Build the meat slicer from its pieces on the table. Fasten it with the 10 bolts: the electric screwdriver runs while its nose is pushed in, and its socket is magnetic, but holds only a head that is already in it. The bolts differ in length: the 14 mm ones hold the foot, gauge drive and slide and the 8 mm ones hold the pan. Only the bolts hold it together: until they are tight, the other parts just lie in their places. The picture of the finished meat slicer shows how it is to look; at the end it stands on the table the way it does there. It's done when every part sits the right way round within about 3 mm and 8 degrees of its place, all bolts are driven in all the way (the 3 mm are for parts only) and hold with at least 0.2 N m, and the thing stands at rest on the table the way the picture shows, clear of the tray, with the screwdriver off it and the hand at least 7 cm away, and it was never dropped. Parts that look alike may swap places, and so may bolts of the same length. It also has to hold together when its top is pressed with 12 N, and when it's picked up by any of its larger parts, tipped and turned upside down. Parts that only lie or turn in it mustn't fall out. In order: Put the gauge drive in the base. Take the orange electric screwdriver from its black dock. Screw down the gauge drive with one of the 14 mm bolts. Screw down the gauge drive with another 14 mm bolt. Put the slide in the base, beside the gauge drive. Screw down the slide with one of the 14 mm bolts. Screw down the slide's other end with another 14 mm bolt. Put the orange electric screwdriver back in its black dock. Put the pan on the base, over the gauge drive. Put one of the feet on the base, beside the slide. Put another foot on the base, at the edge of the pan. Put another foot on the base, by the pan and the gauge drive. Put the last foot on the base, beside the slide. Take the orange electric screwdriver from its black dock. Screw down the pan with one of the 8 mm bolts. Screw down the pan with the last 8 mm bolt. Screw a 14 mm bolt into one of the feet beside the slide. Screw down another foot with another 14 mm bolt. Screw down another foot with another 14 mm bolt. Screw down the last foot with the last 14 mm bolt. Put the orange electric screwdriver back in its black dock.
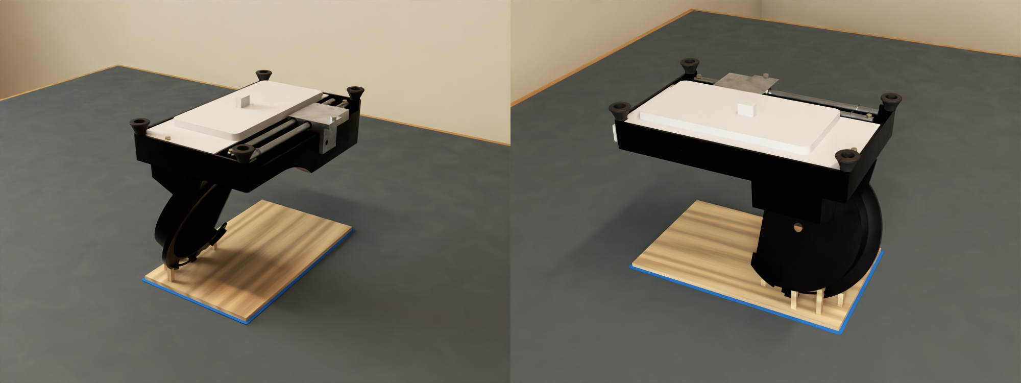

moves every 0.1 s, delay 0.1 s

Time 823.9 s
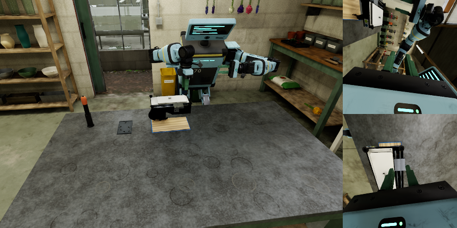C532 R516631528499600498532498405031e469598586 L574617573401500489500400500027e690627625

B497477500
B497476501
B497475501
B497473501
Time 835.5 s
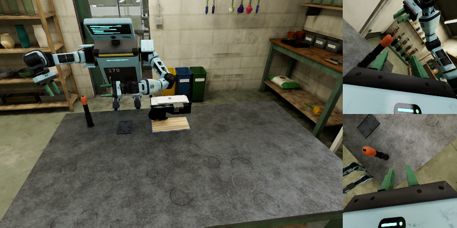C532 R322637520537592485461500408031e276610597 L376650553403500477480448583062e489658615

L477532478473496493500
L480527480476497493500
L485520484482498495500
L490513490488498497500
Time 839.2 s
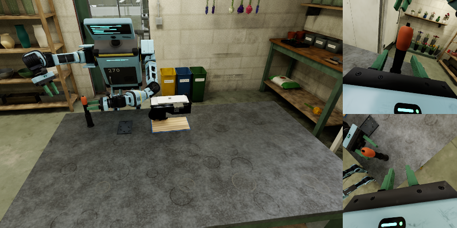C532 R321638519537591484459501409031e275610597 L355668538404499471471499596062e458672612

L488500497
L493500497
L495500498
hold
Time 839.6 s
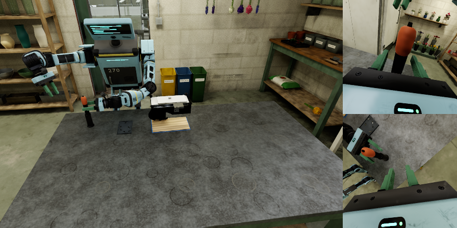C532 R321638519537591484459501409031e275610597 L349668536404499471471499596062e452671611

hold
hold
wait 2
L500500500500500500460
L500500500500500500460
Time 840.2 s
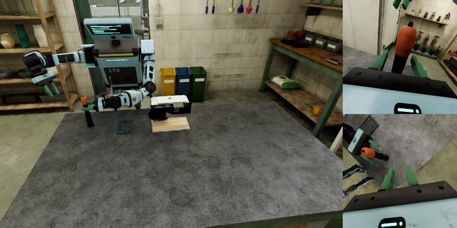C532 R321638519537591484459501409031e275610597 L348668536404499471471499596062e451670611

L500500500500500500460
L500500500500500500460
hold
hold
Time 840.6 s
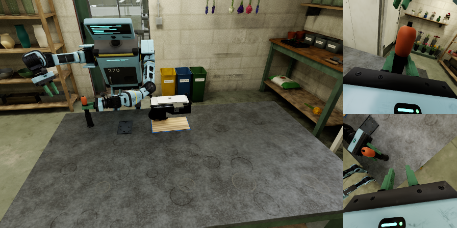C532 R321638519537591484459501409031e275610597 L348668536404499471471499596029e451670611

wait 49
L500498500
L500495499
L500488499
L500481500
L499474501
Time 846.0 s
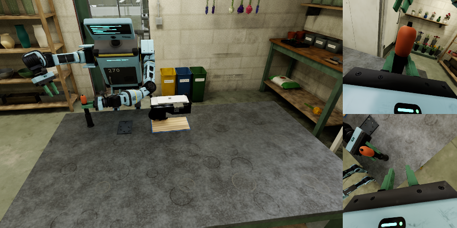C532 R321638519537591484459501409031e275610597 L348664536404499471471499596029e452669610

L500468500
L501464499
L500461499e511471486
L499458500
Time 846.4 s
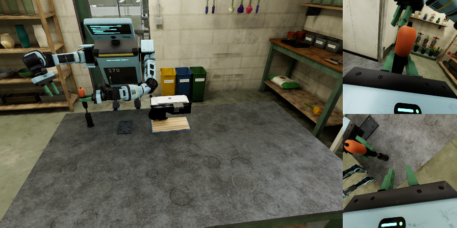C532 R321638519537591484459501409031e275610597 L348650535404499471471499596029e456662605

L500459501
L500461501
L501465500
L501473500
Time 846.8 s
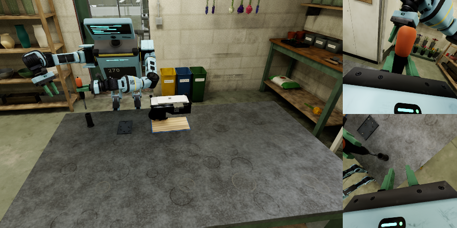C532 R321638519537591484459501409031e275610597 L348633536404499471471499596029e460648600

L501482500
L500491500
L500497500
hold
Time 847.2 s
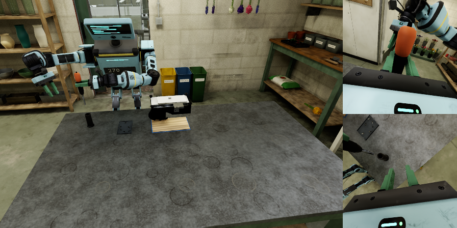C532 R321638519537591484459501409031e275610597 L349627535404499471471499596029e461642598

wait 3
B500502500
B502507500
B503512500
B504518500
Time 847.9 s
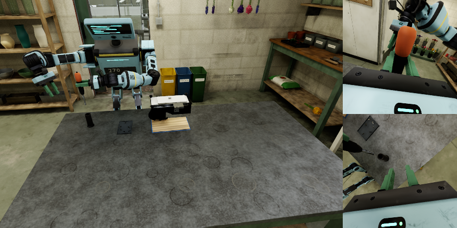C532 R323638519538591484459501409031e277610597 L350627535404499471471499596029e462642598

B506523500
B507527500
B507531501
B508534501
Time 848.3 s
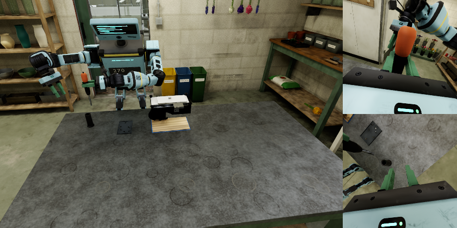C532 R334638518538591484459501409031e286610596 L361627534404499471471499596029e472642597

B508535500
B508535500
B508534500
B508532500
